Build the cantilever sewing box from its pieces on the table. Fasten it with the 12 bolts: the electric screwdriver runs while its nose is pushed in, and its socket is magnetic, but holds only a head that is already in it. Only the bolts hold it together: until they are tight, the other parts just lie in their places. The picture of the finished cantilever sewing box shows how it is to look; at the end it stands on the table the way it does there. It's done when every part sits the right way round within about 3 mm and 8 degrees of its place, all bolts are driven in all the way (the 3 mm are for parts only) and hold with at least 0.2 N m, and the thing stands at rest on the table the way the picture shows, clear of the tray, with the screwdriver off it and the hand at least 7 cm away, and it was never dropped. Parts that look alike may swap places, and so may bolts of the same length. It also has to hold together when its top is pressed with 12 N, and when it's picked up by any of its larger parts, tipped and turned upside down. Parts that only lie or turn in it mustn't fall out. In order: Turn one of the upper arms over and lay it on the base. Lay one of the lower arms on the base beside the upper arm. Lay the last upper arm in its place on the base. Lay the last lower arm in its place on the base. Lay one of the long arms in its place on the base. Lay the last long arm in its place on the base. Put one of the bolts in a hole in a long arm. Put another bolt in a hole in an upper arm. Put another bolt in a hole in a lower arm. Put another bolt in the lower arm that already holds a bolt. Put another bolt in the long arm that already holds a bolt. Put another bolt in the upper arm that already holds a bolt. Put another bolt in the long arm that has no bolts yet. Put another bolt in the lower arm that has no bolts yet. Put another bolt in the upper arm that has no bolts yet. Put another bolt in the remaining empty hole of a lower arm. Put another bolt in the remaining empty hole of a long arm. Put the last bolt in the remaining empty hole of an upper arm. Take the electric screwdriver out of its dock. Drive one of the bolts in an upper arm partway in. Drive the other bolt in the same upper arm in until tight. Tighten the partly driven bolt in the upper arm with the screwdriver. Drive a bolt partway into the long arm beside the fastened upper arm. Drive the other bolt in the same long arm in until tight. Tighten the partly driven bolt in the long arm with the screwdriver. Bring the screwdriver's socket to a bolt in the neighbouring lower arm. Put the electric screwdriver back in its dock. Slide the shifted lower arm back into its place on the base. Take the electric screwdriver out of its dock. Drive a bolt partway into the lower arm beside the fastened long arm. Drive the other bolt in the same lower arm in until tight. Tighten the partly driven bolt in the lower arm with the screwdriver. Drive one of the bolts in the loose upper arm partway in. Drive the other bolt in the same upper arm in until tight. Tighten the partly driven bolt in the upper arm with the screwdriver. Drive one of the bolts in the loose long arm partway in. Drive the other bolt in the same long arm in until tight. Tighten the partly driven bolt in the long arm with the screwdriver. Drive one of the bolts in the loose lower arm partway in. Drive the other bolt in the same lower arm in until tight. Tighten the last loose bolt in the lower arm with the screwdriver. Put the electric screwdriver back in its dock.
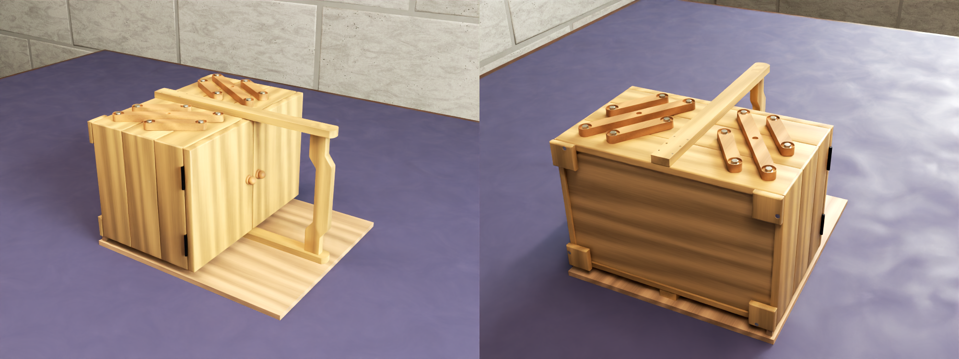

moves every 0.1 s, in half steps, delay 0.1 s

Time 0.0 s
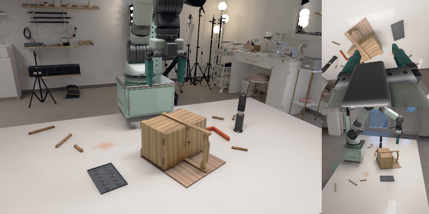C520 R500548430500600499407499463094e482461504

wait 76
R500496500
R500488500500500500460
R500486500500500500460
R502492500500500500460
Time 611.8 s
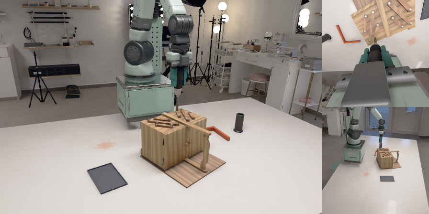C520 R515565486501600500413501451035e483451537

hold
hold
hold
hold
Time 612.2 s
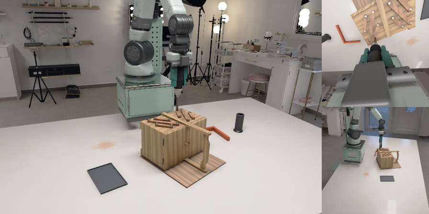C520 R515566486501600500413501451035e484451537

hold
hold
hold
hold
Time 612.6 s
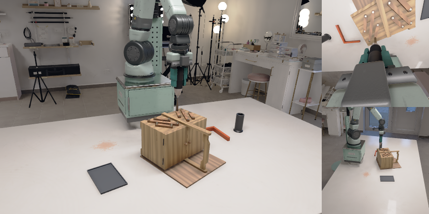C520 R515566486501600500413501451035e484451537

hold
R500508500
hold
hold
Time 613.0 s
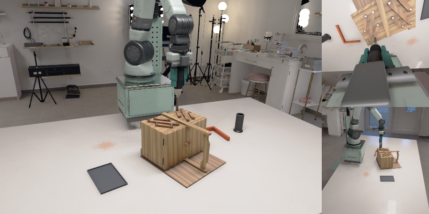C520 R515566486501600500413501451035e484451537

hold
hold
hold
hold
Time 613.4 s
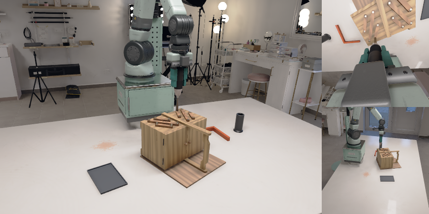C520 R515566486500600500413501451035e484451536

hold
R500508500
hold
hold
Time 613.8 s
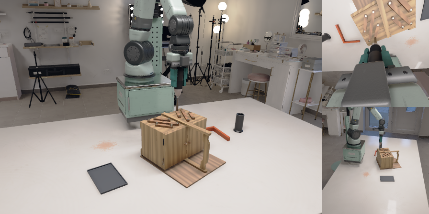C520 R515566487500600500413501450035e484451536

hold
hold
hold
hold
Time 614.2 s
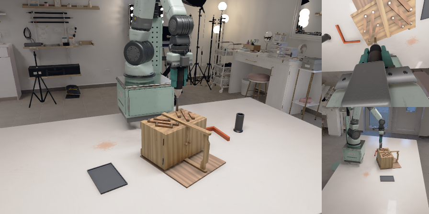C520 R515566486500600500413501451035e484451536

hold
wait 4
R500502500
R500494500
R500482498
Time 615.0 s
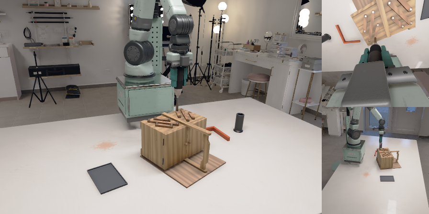C520 R515565486500600500413501451035e484451536

R501470496
R505472478
R512486461
R514496442
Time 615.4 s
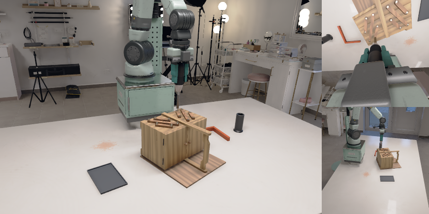C520 R516561483500600500413500451035e481450538

R513498431e556516467
R512498442
R509498465
R503498485
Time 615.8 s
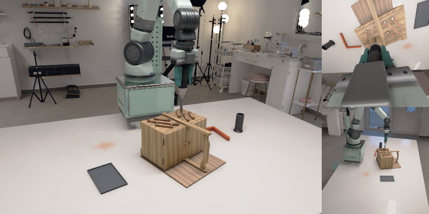C520 R518561471500600500413500451035e492453531

hold
R500498500
hold
hold
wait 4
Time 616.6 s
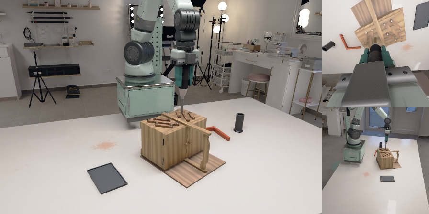C520 R519561470500600500413500451035e493454530

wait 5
R498500502
R497502505
R495504507
R494504510
R494504510
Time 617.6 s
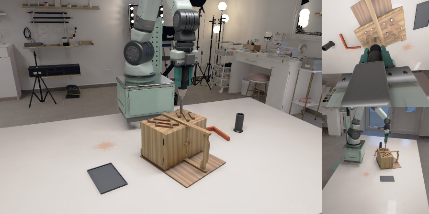C520 R518562471500600500413500451035e492453531

R495504507
R497506505
R498506502
R500504500
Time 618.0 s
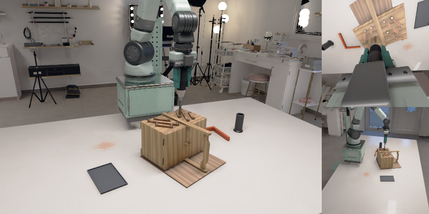C520 R517563473500600500413500451035e492453531

R500504500
R500504500
R500504500
R500504500
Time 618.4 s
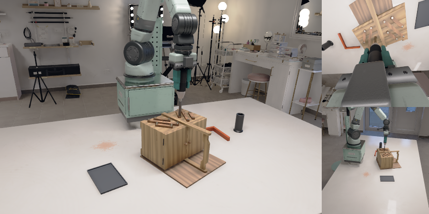C520 R517564473500600500413500451035e492454531

R500508500
R500512500
hold
R500508500
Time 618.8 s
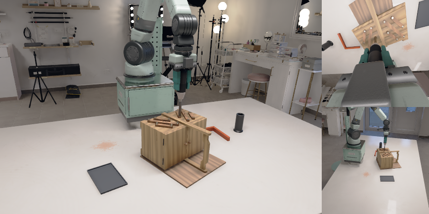C520 R517565473500600500413500451035e493454530

hold
hold
hold
hold
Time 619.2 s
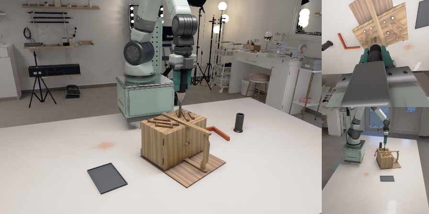C520 R517565473500600500413500451035e493454530

R500506500
hold
hold
R500506500
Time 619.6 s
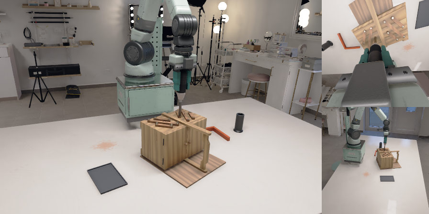C520 R517566473500600500413500451035e493454530

hold
hold
R498506500
hold
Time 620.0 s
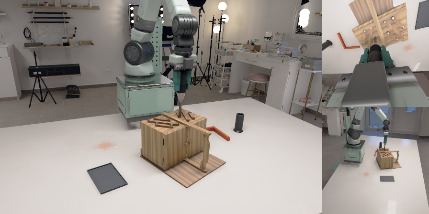C520 R517566473500600500413500450035e493454530

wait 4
R500506500
hold
hold
R500508500
hold
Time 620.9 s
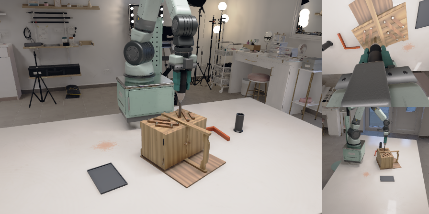C520 R517566473500600500413500451035e494454530

hold
hold
hold
hold
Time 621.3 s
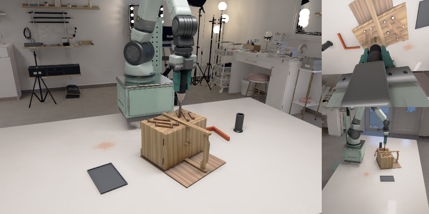C520 R517566473500600500413500451035e494454530

hold
hold
hold
hold
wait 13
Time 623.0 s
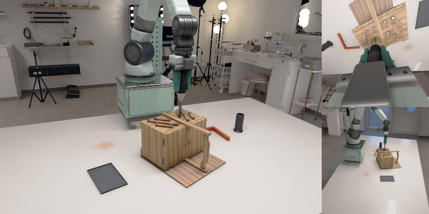C520 R517566473500600500413500451035e494454530

hold
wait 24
R500504500
R498496500
R498486500
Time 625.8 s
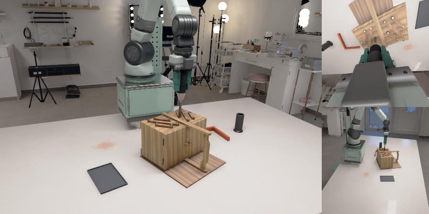C520 R517566473500600500413500451035e494454530

R498474498
R493468489
R484478473
R470492458
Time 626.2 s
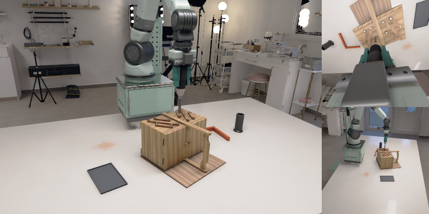C520 R516561471500600500413500451035e491453531

R461496445
R460496450
R472498467
R486498485
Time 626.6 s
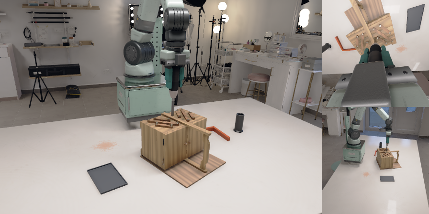C520 R508560461500600500413500451035e492454526

hold
R498498498
hold
hold
hold
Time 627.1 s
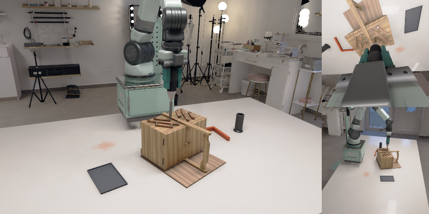C520 R507560460500600500413500451035e492455525

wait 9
R500500502
R497502505
R496506509
R494506512
R496506509
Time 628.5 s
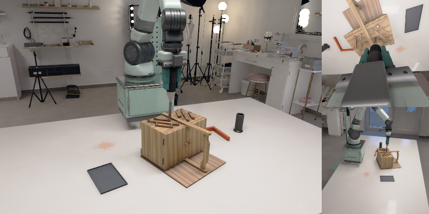C520 R506561461500600500413500451035e492455525

R497506507
R499504504
hold
hold
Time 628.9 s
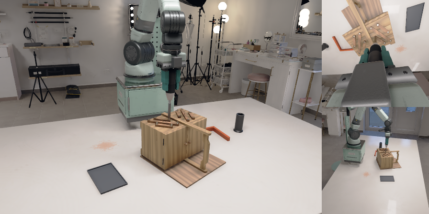C520 R506563463500600500413500451035e492454526

hold
hold
hold
hold
hold
hold
R498498500
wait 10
R500500500
R500502498
hold
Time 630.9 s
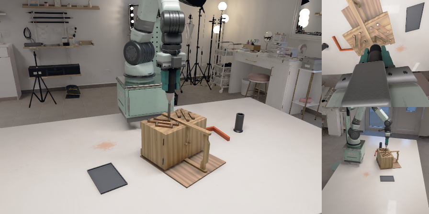C520 R506563463500600500413500451035e491454526

R500502500
R500504500
R500508500
R498508500
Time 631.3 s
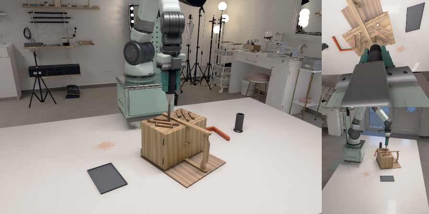C520 R506564462500600500413500451035e492455525

R498510500
hold
hold
hold
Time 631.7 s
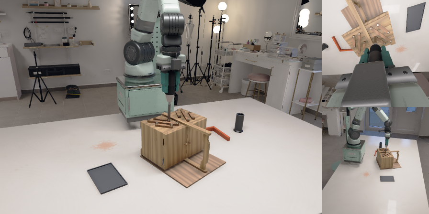C520 R506564462501600500413501451035e492455525

R500508500
hold
hold
R498506500
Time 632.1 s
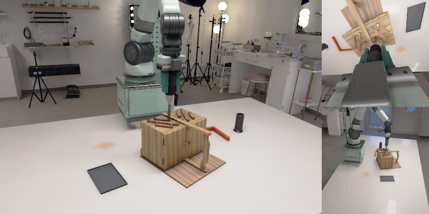C520 R506565462500600500413500451035e493455524

hold
hold
hold
hold
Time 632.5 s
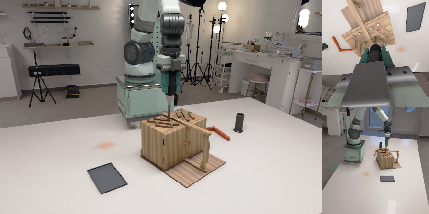C520 R506565462501600500413501451035e492455524

hold
hold
hold
hold
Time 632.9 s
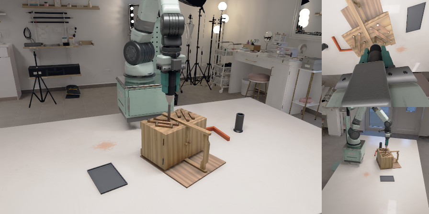C520 R506565462500600500413501451035e492455524

hold
R500502500
R500492500
R494484501
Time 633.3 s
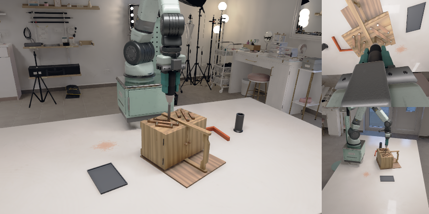C520 R506565462500600500413500451035e492455524

R488476501
R471476500
R451484501
R445496502
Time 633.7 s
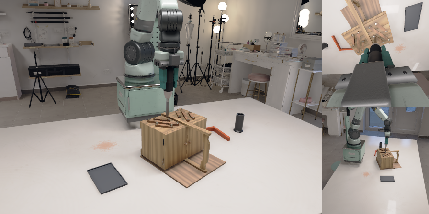C520 R503561463500600500413500451035e489454527

R458498503
R478498501
R492498500
hold
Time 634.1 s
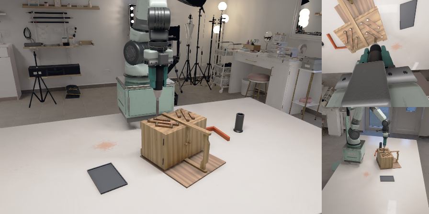C520 R494560463500600500413500451035e485453528

hold
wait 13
R498500502
R495502507
R494504510
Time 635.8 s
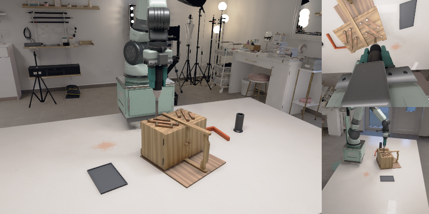C520 R494561463500600500413500451035e485453528

R494504512
R494506510
R497506507
R499502504
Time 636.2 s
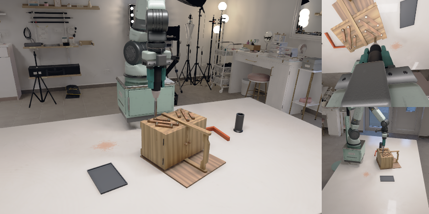C520 R492562465500600500413500451035e484452528

hold
hold
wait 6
R500500500
R500502500
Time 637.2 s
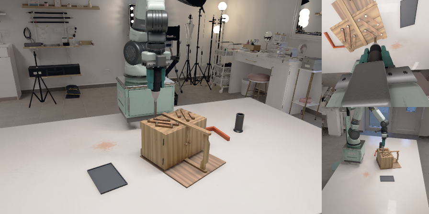C520 R492563466500600500413500451035e484452529

R498504500
R500504500
R500506498
R498508498
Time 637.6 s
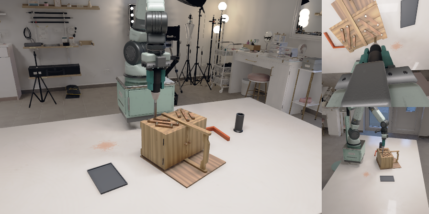C520 R492564466500600500413500451035e485452528

R498508500
R498510500
hold
hold
